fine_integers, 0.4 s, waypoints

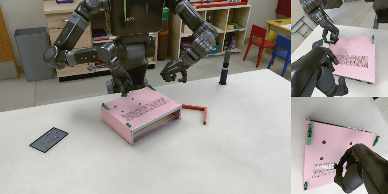R 383 -157 163, 76 17 -63, -64 37 -67, 0, tips 18 37 106, 19 54 107, 7 44 64, -10 42 57, -22 41 52. L 475 40 253, -13 10 -99, 54 84 1, 21, tips 17 -22 106, 17 -72 107, 6 -44 74, -10 -41 66, -22 -39 59. Base. Camera 1394 -395 792, -81 27 -52, 31 95 0
38343,-15667,16311,-13581,18451,-4369,0,1766,3735,10611,1882,5437,10744,661,4446,6445,-1010,4234,5737,-2162,4135,5225,47451,3964,25341,-8427,-28635,-853,2138,1714,-2156,10625,1700,-7224,10734,607,-4362,7419,-963,-4058,6560,-2161,-3890,5938,0,0,0

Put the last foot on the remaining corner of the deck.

47136,-9200,18901,-13775,14983,-7128,60,1793,4062,10481,1979,5047,10565,660,4450,6441,-1054,4210,5760,-2112,4094,5259,48107,-978,25815,-5866,-29408,-1017,2141,1708,-2146,10623,1703,-7230,10730,604,-4363,7429,-962,-4058,6570,-2153,-3891,5946,-2,-2,0
